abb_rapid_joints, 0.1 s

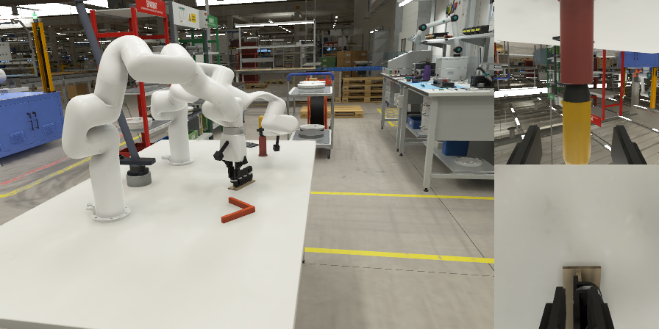R joints 158 -27 -117 126 -33 47 -5, 421 -39 76, -2 0 -100, -92 39 2, 18. L joints 62 62 -63 101 -11 86 -61, 487 422 148, -48 84 -26, -87 -50 0, 58. Camera 764 -1432 507, -20 94 -27, 98 19 -4
T_ROB_R: MoveAbsJ [158.0,-27.4,-117.4,126.4,-33.4,46.6,-4.8], vmax, fine, tool0;
T_ROB_R: g_MoveTo 18.0;
T_ROB_L: MoveAbsJ [61.9,62.3,-63.2,101.5,-10.8,85.9,-61.1], vmax, fine, tool0;
T_ROB_L: g_MoveTo 57.8;

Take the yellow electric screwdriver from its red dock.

T_ROB_L: MoveAbsJ [62.0,61.9,-63.4,102.8,-11.0,84.8,-61.0], vmax, fine, tool0;
